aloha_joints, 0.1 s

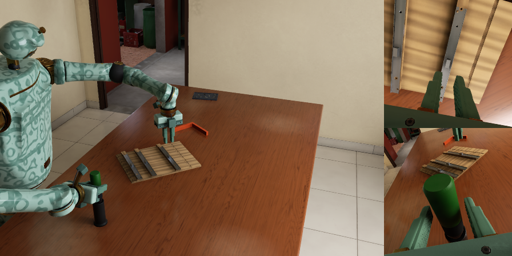R joints 59 84 -74 117 165 -43 -84, 418 -232 155, 23 90 -38, 97 -25 0, 48. L joints 94 28 -90 68 118 -102 11, 613 196 106, 0 0 -100, 88 48 0, 19. Torso joints 260. Base. Camera 792 -1332 937, -5 89 -45, 100 6 1
[1.645, 0.482, -1.576, 1.185, 2.054, -1.782, 0.186, 0.17, 1.021, 1.471, -1.286, 2.047, 2.885, -0.758, -1.471, 0.44, 0.260, 0.000, 0.000, 0.000]

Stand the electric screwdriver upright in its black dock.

[1.645, 0.483, -1.576, 1.187, 2.055, -1.782, 0.187, 0.17, 1.014, 1.473, -1.278, 2.049, 2.879, -0.755, -1.471, 0.64, 0.260, 0.000, 0.000, 0.000]
